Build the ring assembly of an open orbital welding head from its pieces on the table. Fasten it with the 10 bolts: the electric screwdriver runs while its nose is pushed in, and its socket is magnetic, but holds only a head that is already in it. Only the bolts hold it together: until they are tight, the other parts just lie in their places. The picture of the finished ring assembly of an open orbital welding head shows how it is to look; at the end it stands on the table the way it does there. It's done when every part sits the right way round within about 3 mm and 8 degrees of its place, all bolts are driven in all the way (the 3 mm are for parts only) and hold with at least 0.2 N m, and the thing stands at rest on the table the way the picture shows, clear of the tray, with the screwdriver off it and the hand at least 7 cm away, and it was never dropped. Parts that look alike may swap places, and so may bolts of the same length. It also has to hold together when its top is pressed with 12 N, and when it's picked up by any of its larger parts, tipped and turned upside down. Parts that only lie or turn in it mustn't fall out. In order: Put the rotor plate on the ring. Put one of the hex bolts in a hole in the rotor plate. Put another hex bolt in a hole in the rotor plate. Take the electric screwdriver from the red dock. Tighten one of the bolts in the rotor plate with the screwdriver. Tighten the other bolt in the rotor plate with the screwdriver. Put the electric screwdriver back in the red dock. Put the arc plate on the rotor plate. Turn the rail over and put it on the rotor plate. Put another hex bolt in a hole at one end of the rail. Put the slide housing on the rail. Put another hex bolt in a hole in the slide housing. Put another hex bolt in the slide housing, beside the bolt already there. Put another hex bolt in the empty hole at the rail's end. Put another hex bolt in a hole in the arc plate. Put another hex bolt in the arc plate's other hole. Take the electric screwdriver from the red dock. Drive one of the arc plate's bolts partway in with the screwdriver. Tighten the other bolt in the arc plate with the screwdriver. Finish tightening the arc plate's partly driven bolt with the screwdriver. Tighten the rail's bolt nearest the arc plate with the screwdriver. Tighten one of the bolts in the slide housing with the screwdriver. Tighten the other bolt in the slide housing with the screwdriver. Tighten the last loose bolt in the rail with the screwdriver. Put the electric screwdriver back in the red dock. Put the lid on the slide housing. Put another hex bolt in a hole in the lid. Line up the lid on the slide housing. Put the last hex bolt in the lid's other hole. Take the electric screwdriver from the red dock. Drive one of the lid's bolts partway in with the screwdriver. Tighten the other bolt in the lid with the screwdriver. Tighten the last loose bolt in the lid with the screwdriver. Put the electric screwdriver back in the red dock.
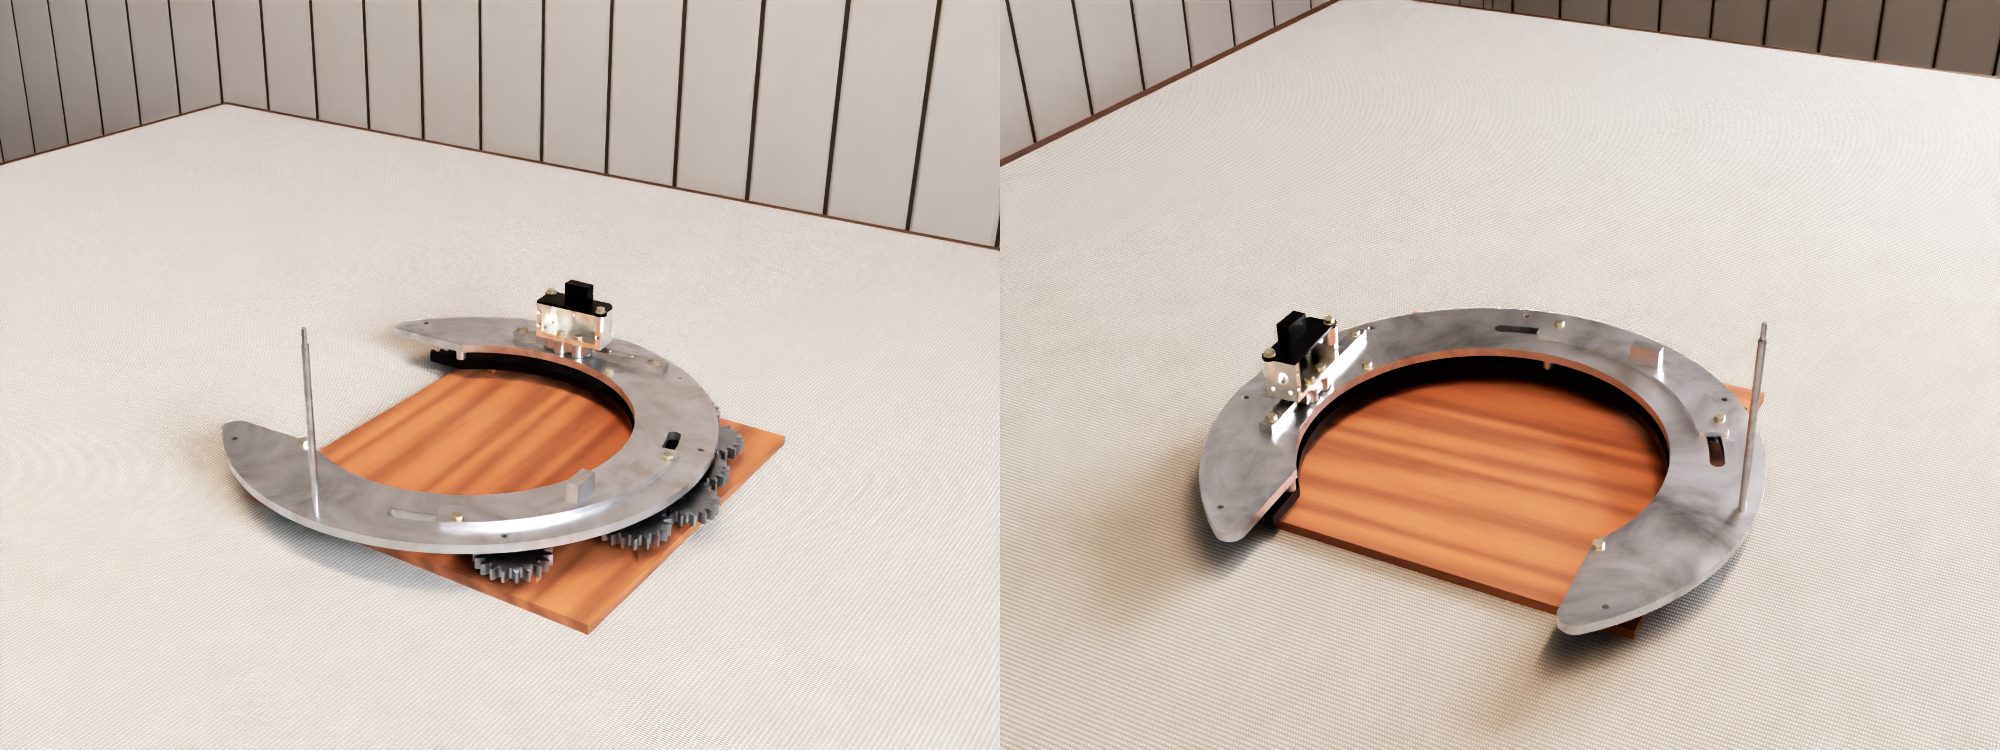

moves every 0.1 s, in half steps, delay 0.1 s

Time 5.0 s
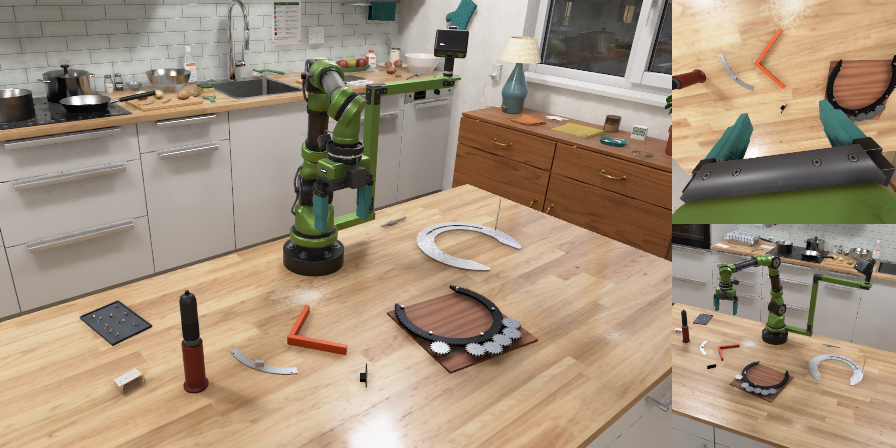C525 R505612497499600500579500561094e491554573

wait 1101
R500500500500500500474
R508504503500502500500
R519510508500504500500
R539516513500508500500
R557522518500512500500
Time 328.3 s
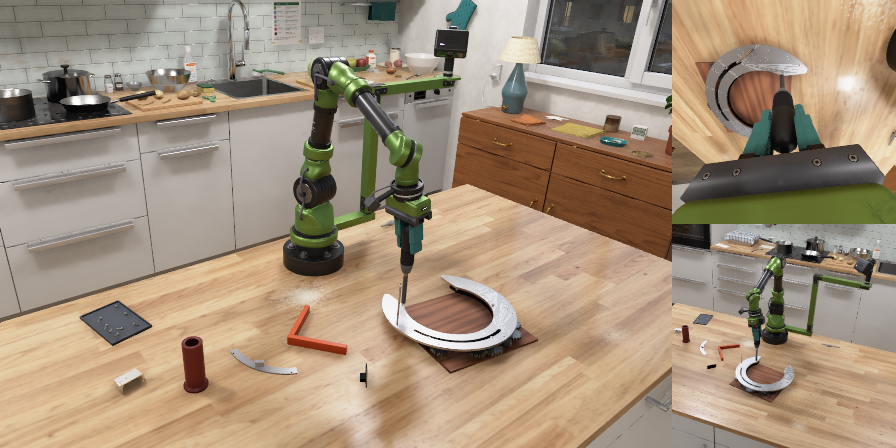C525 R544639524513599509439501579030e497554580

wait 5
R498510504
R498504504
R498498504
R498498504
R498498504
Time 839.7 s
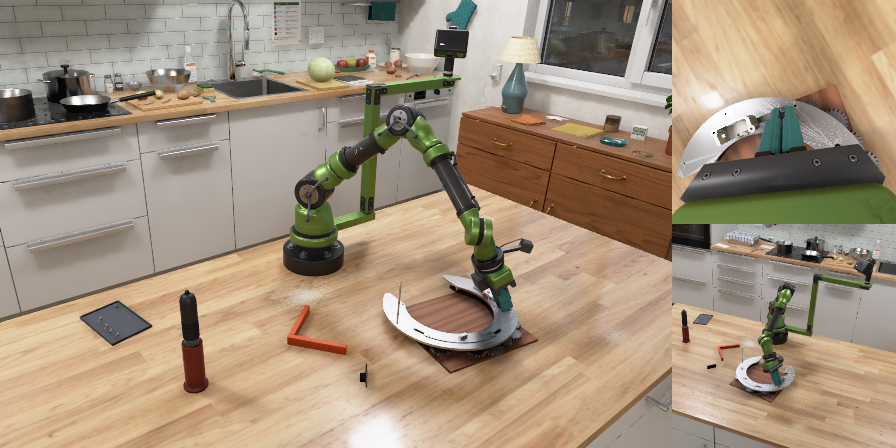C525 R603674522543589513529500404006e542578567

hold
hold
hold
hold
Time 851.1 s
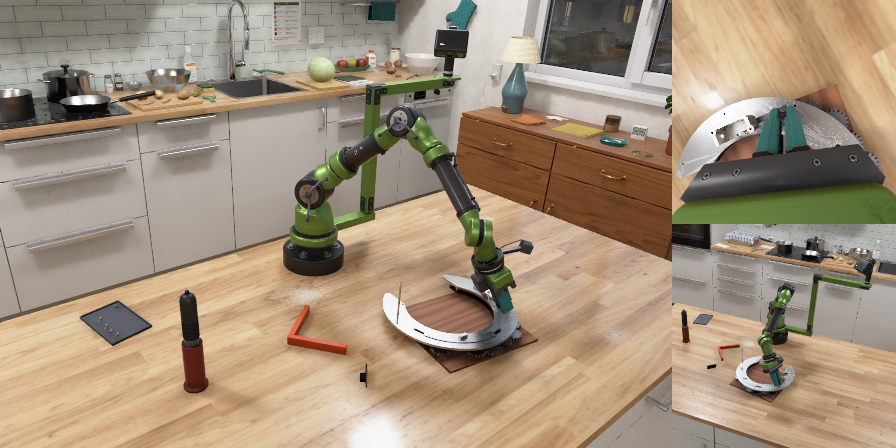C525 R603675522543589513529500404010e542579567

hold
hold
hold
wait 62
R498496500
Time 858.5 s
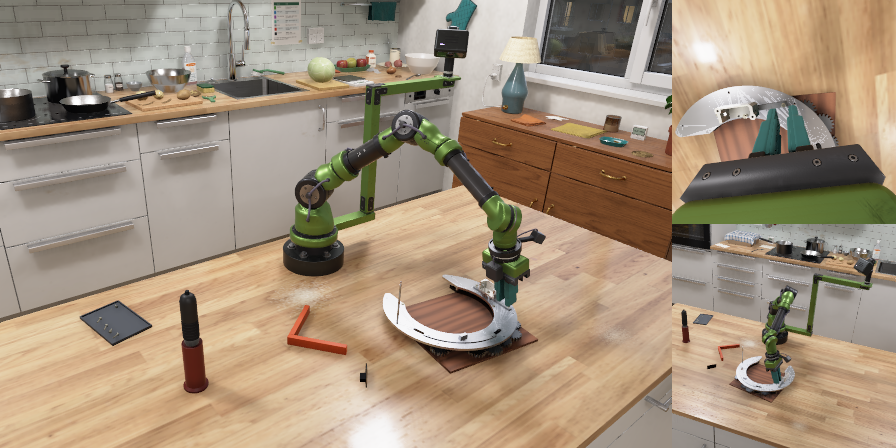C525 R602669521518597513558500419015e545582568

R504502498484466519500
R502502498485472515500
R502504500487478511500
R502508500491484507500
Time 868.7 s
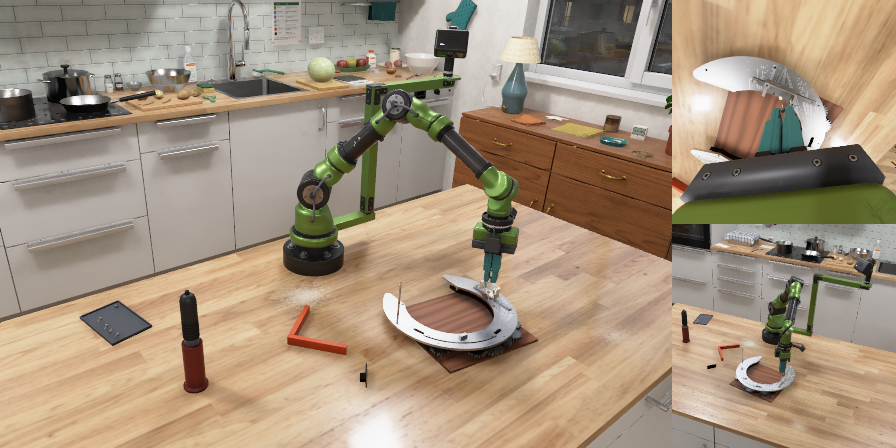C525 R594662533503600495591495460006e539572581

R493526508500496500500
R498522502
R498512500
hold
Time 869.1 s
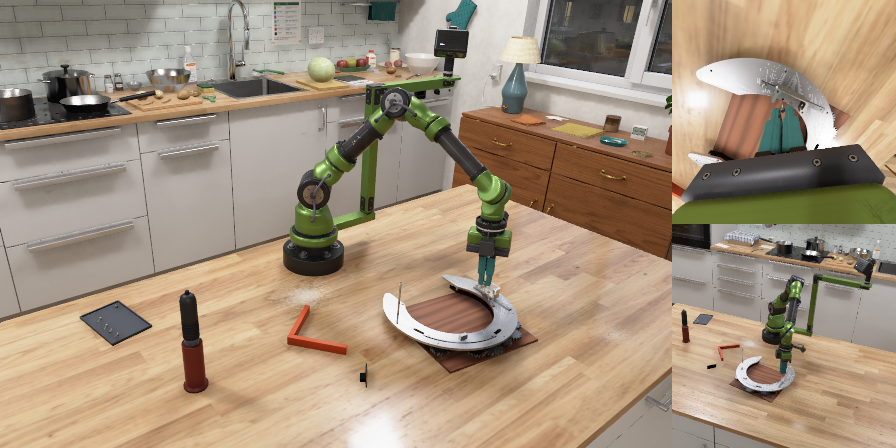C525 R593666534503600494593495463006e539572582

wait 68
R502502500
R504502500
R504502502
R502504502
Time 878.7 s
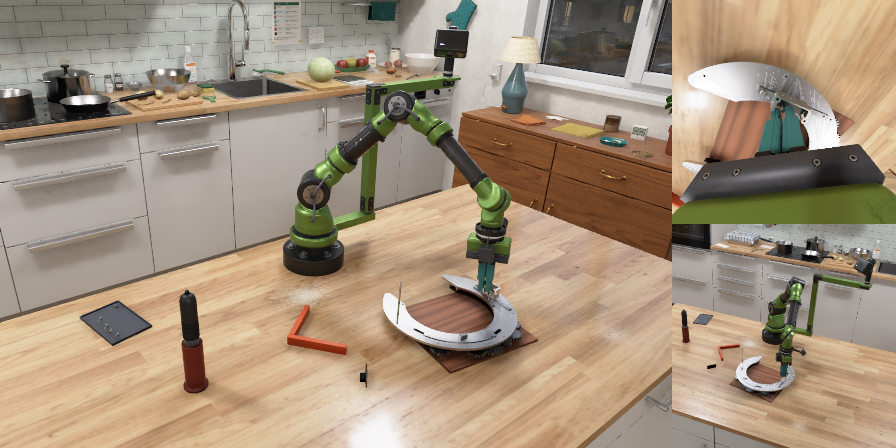C525 R593670535504600494593495463006e540573582

hold
hold
hold
hold
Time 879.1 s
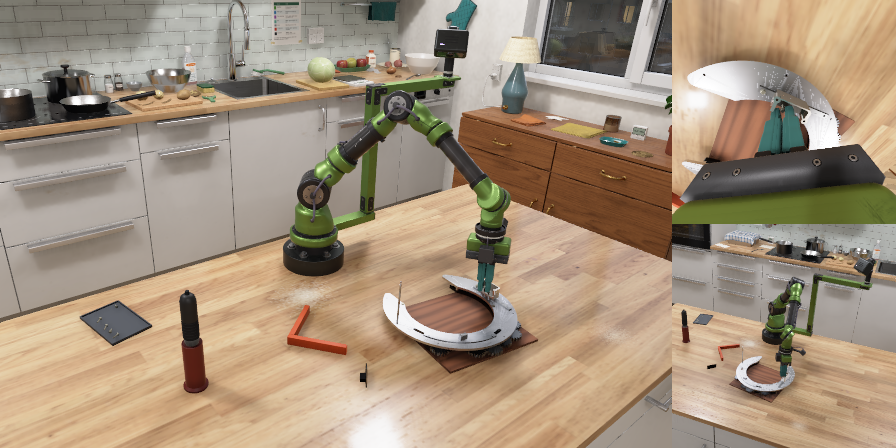C525 R593670535504600494593495463006e540573582

hold
R500504500
hold
hold
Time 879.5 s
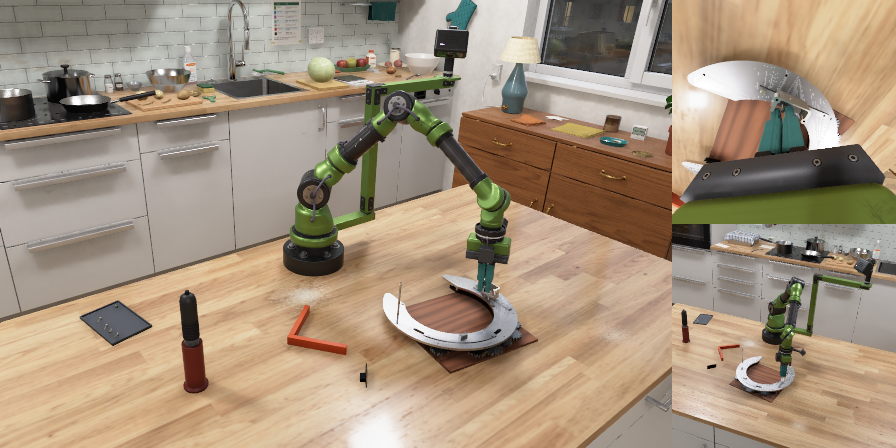C525 R593670534504600494593495463006e540573582

hold
hold
hold
hold
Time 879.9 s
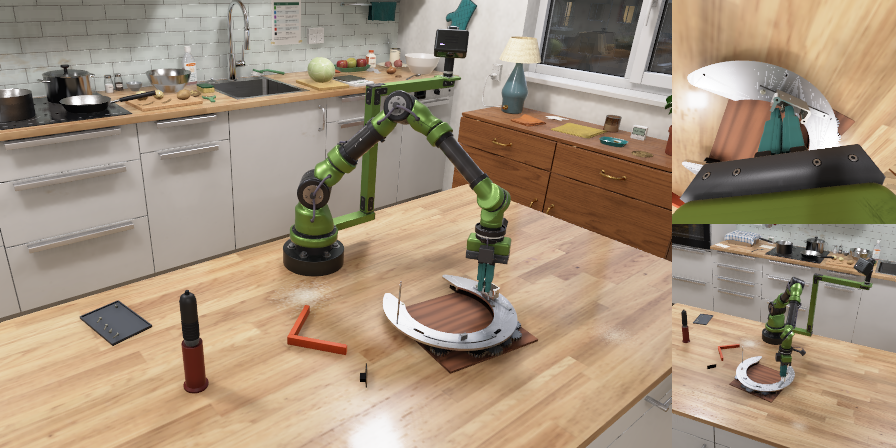C525 R593670534504600494593495462006e540573582

hold
hold
hold
hold
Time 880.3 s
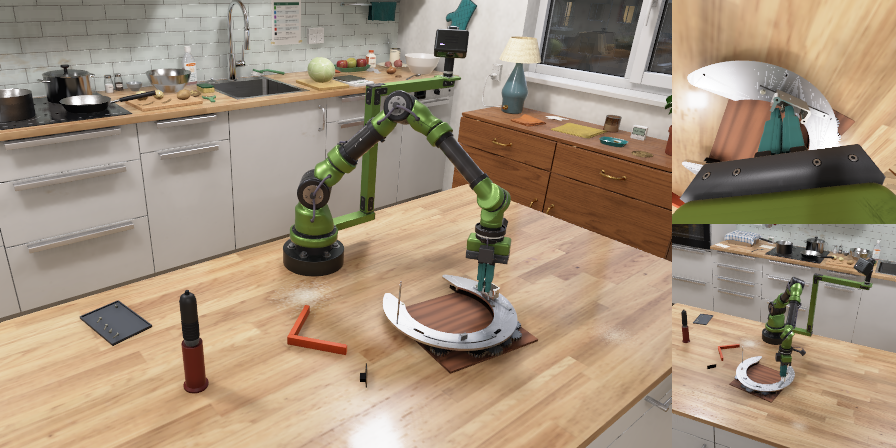C525 R593670534504600494593495462006e540573582

hold
hold
hold
hold
hold
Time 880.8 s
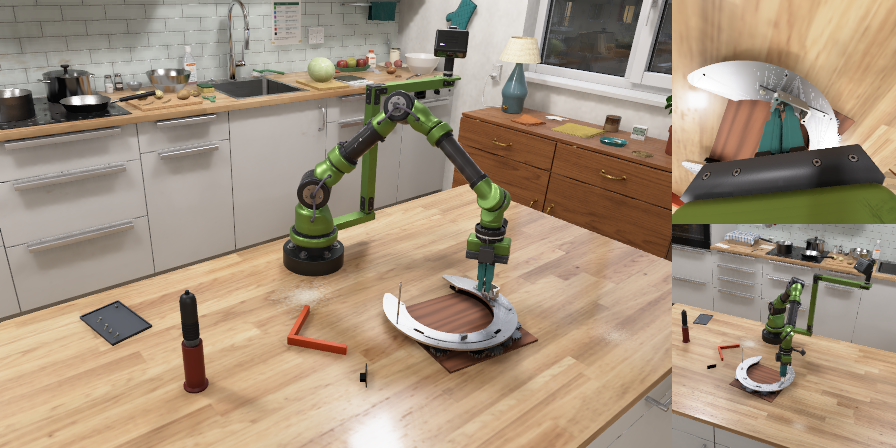C525 R593670534504600494593495462006e540573582

hold
hold
hold
hold
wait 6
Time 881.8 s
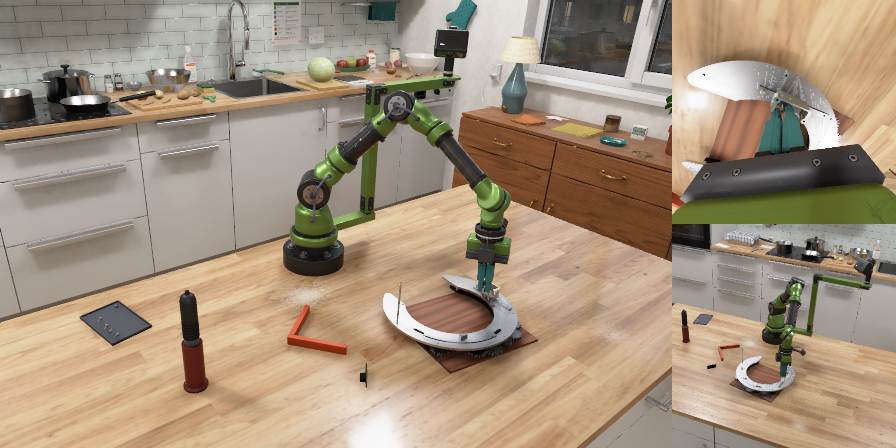C525 R593670534504600494593495462006e540573582

hold
hold
hold
hold
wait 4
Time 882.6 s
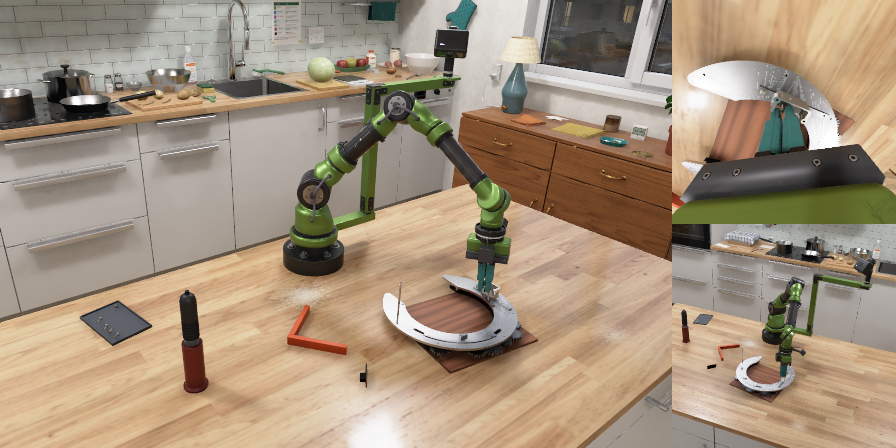C525 R593670534504600494593495462006e540573582

hold
hold
hold
hold
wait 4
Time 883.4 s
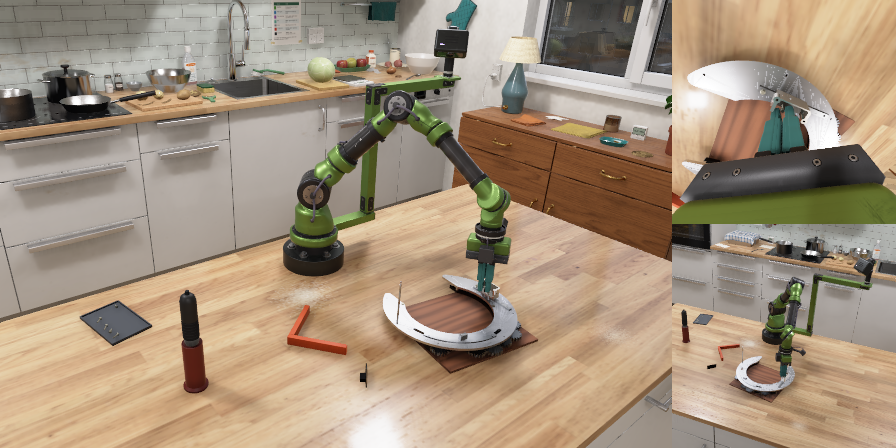C525 R593670534504600494593495462006e540573582

hold
hold
hold
hold
hold
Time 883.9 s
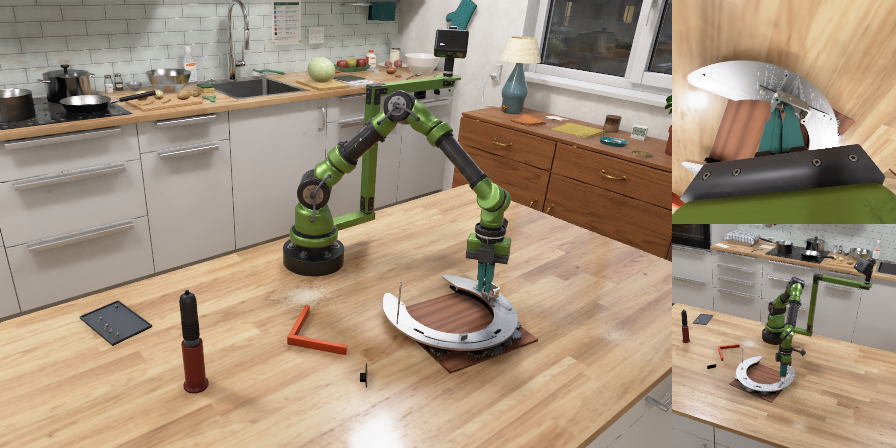C525 R593670534504600494593495462006e540573582

hold
hold
hold
hold
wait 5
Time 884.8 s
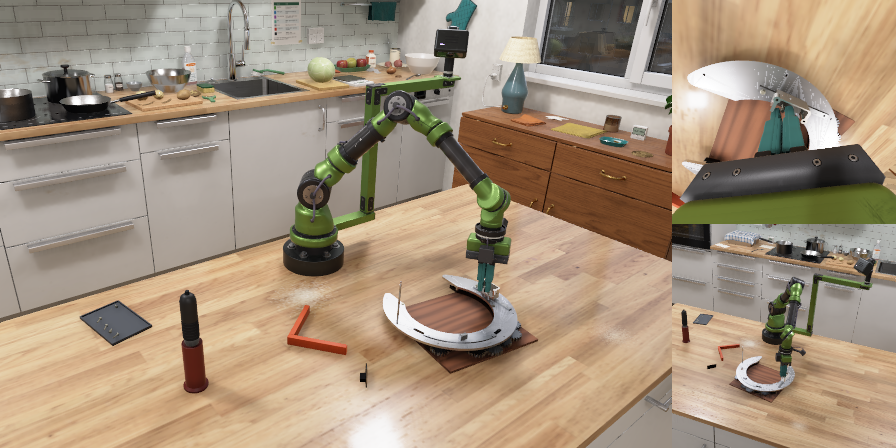C525 R593670534504600494593495462006e540573582

hold
hold
hold
hold
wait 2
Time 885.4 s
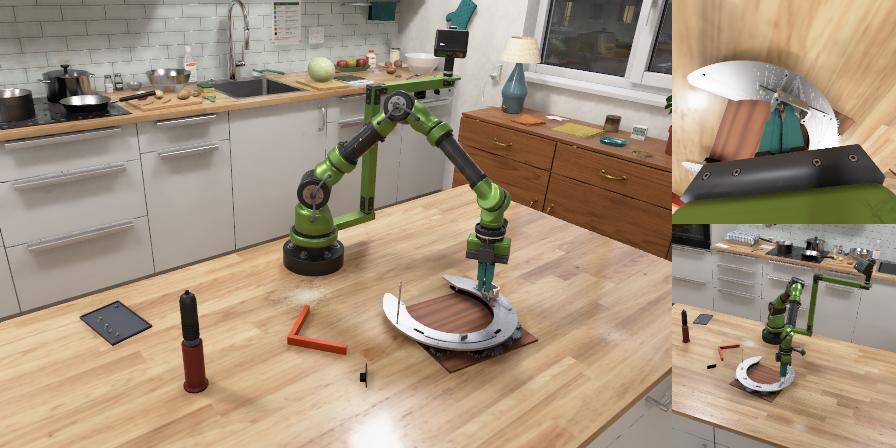C525 R593670534504600494593495462006e540573582

hold
hold
hold
hold
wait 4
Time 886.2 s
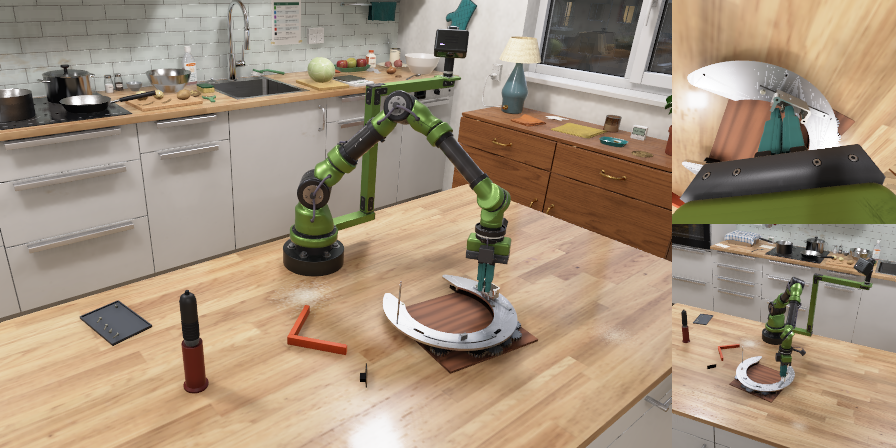C525 R593670534504600494593495462006e540573582

hold
hold
hold
hold
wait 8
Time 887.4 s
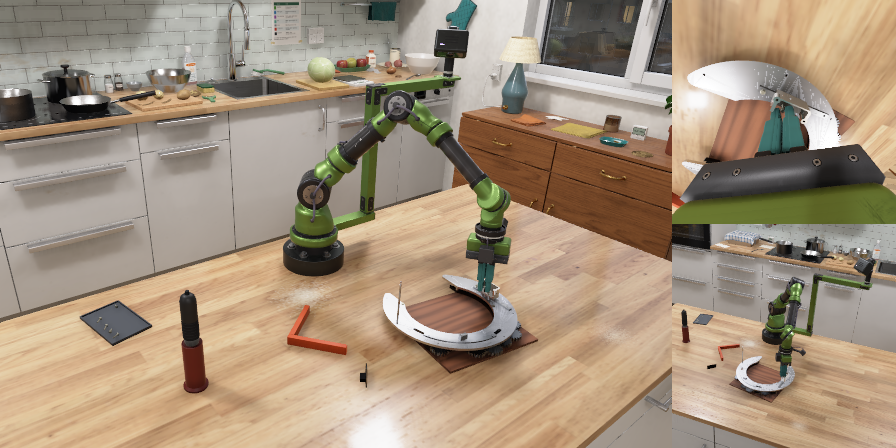C525 R593670534504600494593495462006e540573582

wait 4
R500502500
R500498500
R502496498
hold
R500498498
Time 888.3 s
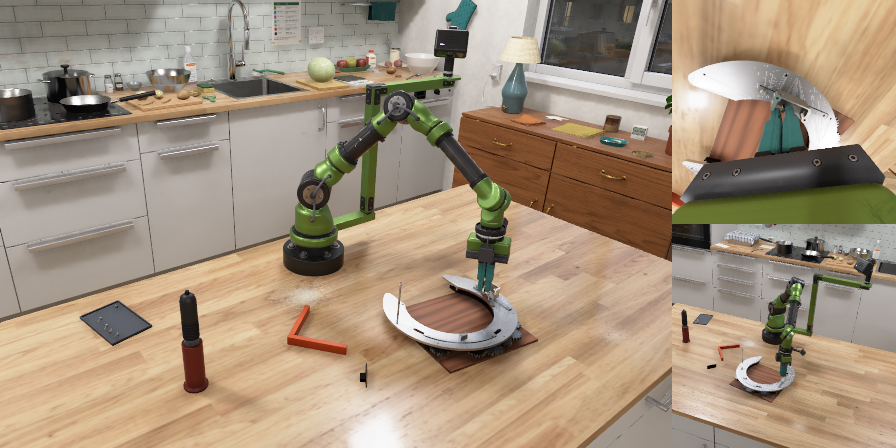C525 R593670534503600494593495462006e540573582

hold
hold
hold
hold
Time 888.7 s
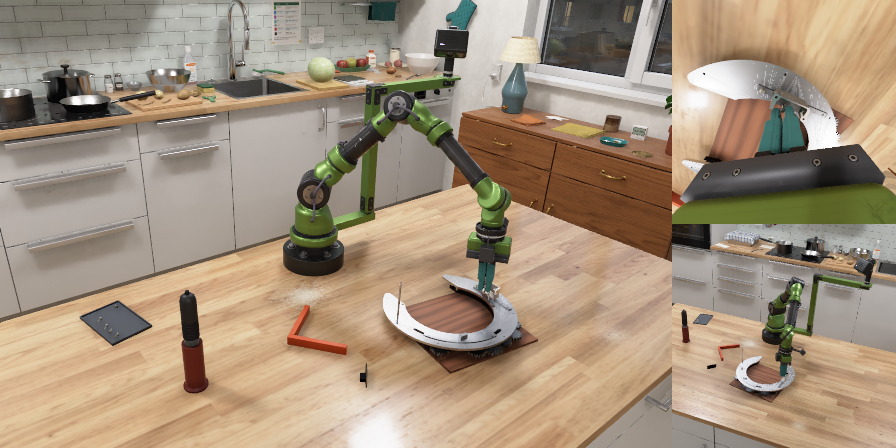C525 R593670534503600494593495462006e540573582

hold
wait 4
R498502500
hold
R502502500
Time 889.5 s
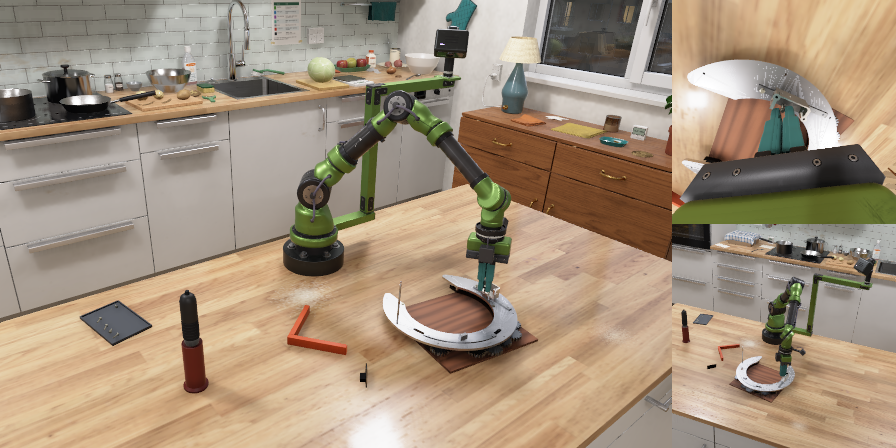C525 R593670534503600494593495462006e540573582

hold
R500502500
hold
R498500500
R498500500
R500500498
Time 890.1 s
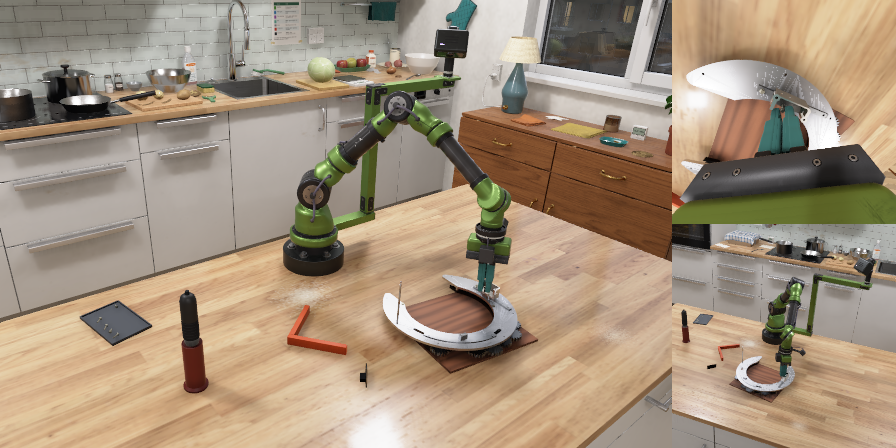C525 R593670534504600494593495462006e540573582

hold
R502502500
hold
R502502502
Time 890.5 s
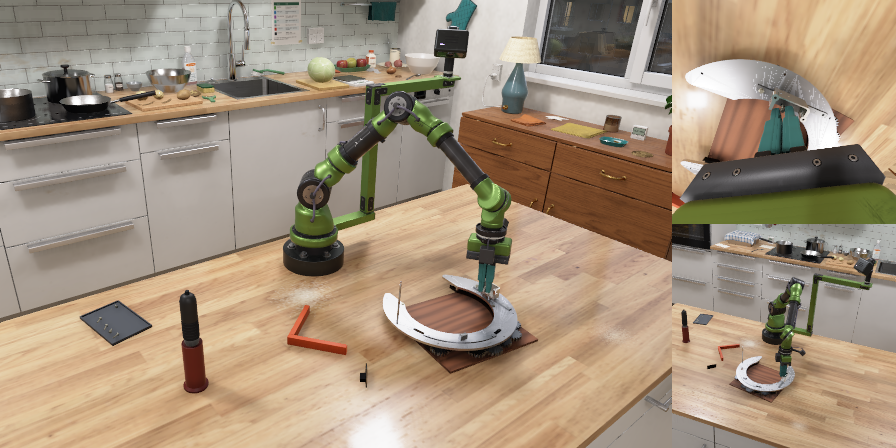C525 R593670534503600494593495462006e541573581

R500502504
R496504504
hold
R498500498
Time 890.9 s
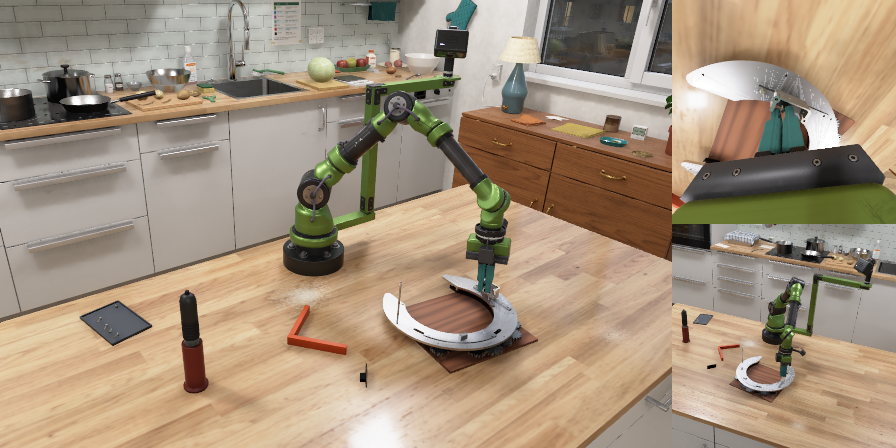C525 R593671534504600494593494463006e541573582

R500500498
R500502498
R500502500
hold
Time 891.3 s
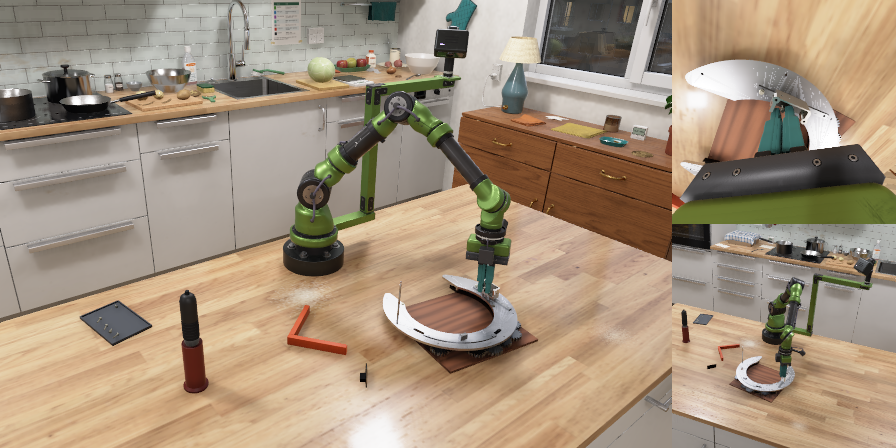C525 R593671534504600494593495463006e541573581

hold
hold
hold
hold
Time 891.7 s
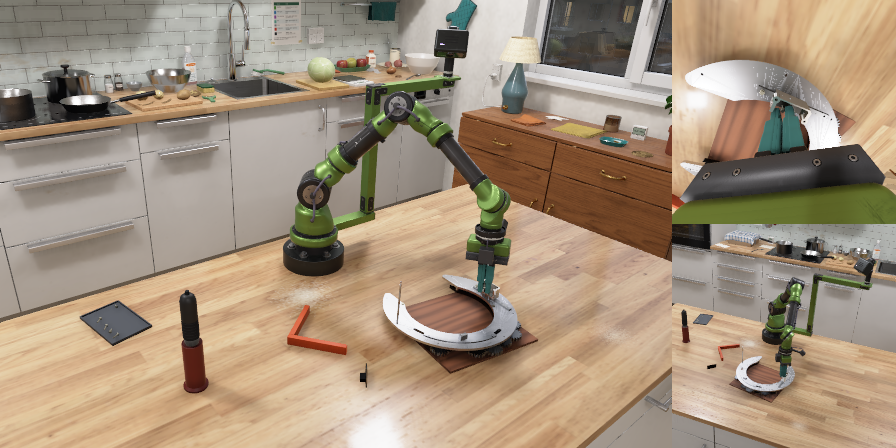C525 R593671534504600494593495462006e541573581

hold
hold
hold
hold
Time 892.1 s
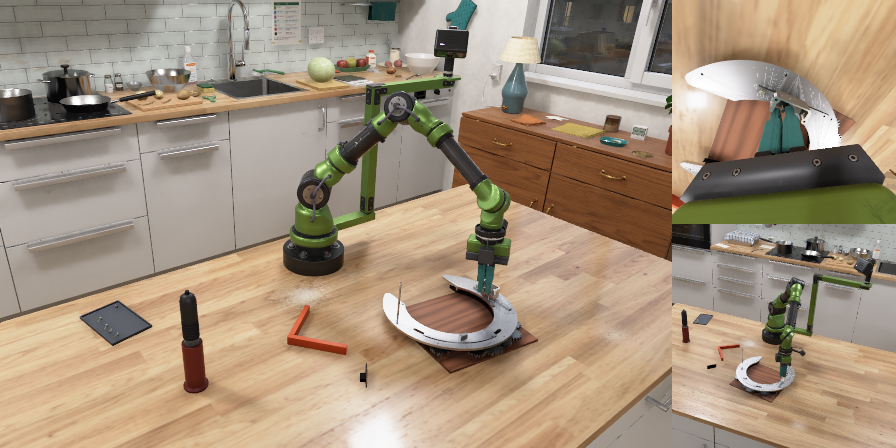C525 R593671534504600494593495462006e541573581

hold
hold
hold
hold
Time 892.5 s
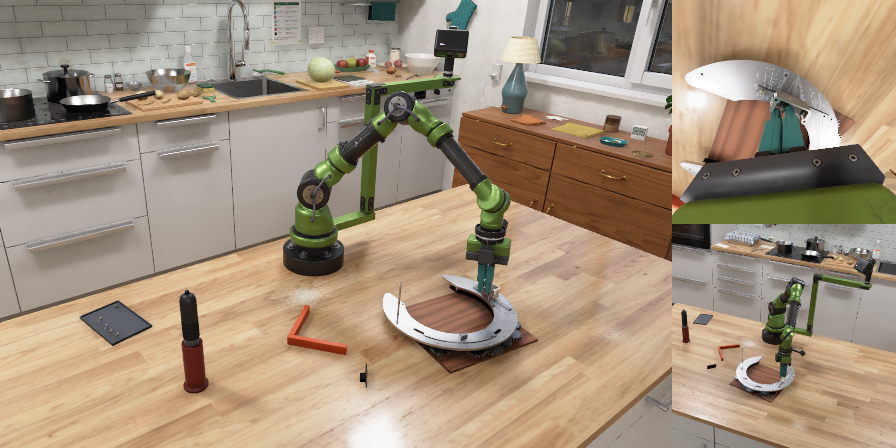C525 R593671534504600494593495462006e541573581

hold
hold
hold
hold
